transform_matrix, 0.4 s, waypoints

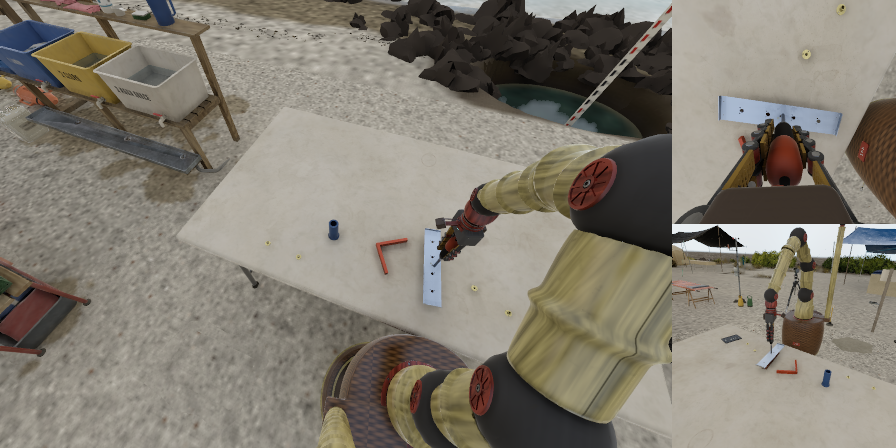R 466 -104 175, -2 1 -100, -99 -14 2, 31. Base. Camera 44 201 937, 52 8 -85, 16 -99 0
matrix: 0.144 -0.989 -0.017 0.466 -0.990 -0.144 0.006 -0.104 -0.008 0.016 -1.000 0.175; gripper: 0.031
base: 0.000 0.000 0.000

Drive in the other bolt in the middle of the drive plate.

matrix: -0.075 -0.997 -0.018 0.466 -0.997 0.074 0.005 -0.104 -0.003 0.018 -1.000 0.177; gripper: 0.015
base: 0.000 -0.001 0.001
